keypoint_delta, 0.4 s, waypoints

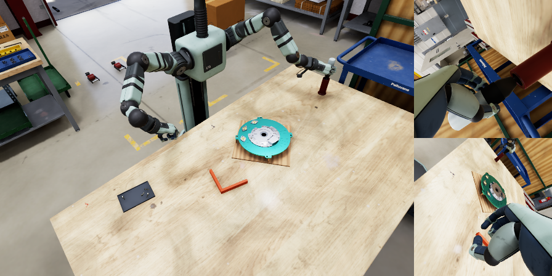R -215 788 756, 0 100 0, 91 0 41, 7, tips 14 25 91, 15 54 92, 6 36 62, -8 34 55. L 634 822 1273, 69 40 61, -65 -2 76, 28, tips 13 -18 104, 18 -59 105, 4 -58 106, -10 -57 102. Base. Camera 983, -5 72 69, 100 7 0

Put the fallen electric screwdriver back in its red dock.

R501500499498500502498500501t500500500i500501500m500500499r500500500 L500511500510499489490497511t502470489i499517495m500508497r500503499 B500500499
